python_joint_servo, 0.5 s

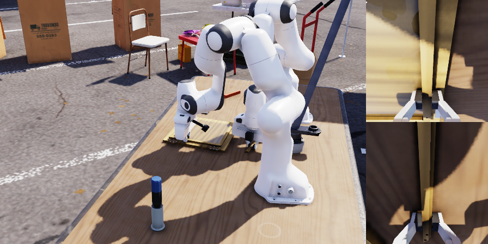R joints 56 25 11 147 -28 10 20, 181 47 13, 0 1 -100, -96 28 1, 14. L joints 19 28 11 134 -15 19 -141, 485 90 31, 0 0 -100, 8 100 0, 13. Camera 34 1705 901, 25 -87 -43, -96 -28 0
right.servo_j([0.979, 0.432, 0.199, 2.571, -0.493, 0.167, 0.355])
right.gripper.move(0.014)
left.servo_j([0.340, 0.486, 0.188, 2.343, -0.267, 0.337, -2.465])
left.gripper.move(0.013)

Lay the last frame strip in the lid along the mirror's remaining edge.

right.gripper.move(0.011)
left.servo_j([0.346, 0.495, 0.185, 2.336, -0.270, 0.334, -2.458])
left.gripper.move(0.028)
